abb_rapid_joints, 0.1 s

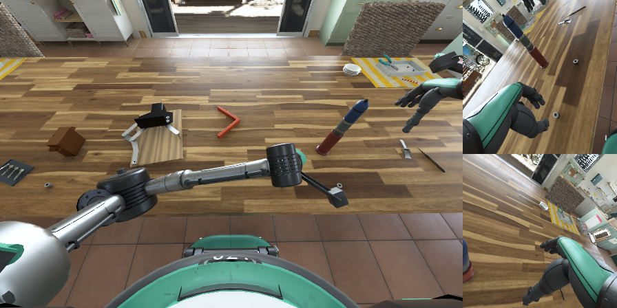R joints 70 98 -64 108 -112 58 -137, 472 -512 192, 0 -1 -100, 91 -42 0, 96, tips 15 -12 123, 21 106 124, 4 106 125, -13 107 122, -28 104 102. L joints 50 6 -76 112 18 -87 48, 335 -171 79, 0 0 -100, -77 64 0, 29, tips 15 -25 124, 24 -69 126, 7 -69 126, -10 -40 66, -22 -39 59. Torso joints 230. Base. Head -1 49. Camera 137 -2 507, 54 -1 -84, -1 -100 0
T_ROB_R: MoveAbsJ [70.0,98.3,-64.3,108.4,-111.7,57.9,-136.5], vmax, fine, tool0;
T_ROB_R: g_MoveTo 96.0;
T_ROB_R: Set_thumb [15.0,-12.0,123.1];
T_ROB_R: Set_index [21.1,105.7,124.2];
T_ROB_R: Set_middle [4.0,106.2,125.3];
T_ROB_R: Set_ring [-12.5,106.7,121.6];
T_ROB_R: Set_little [-28.2,104.4,102.2];
T_ROB_L: MoveAbsJ [50.4,5.8,-76.1,112.5,17.9,-86.9,47.6], vmax, fine, tool0;
T_ROB_L: g_MoveTo 29.4;
T_ROB_L: Set_thumb [14.9,-24.9,124.4];
T_ROB_L: Set_index [23.8,-69.4,125.7];
T_ROB_L: Set_middle [6.7,-69.2,125.8];
T_ROB_L: Set_ring [-9.7,-40.0,65.9];
T_ROB_L: Set_little [-21.7,-39.1,59.4];
Set_torso [229.6];
Set_base [0.0,0.0,0.0];
Set_head [-0.7,48.9];

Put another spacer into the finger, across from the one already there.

T_ROB_L: MoveAbsJ [48.5,5.1,-78.4,109.1,15.4,-83.5,48.2], vmax, fine, tool0;
T_ROB_L: g_MoveTo 29.8;
T_ROB_L: Set_thumb [14.9,-24.5,124.4];
T_ROB_L: Set_index [23.7,-69.6,125.7];
T_ROB_L: Set_middle [6.7,-68.8,125.8];
T_ROB_L: Set_little [-20.8,-39.5,59.8];
Set_base [0.0,-0.2,0.0];
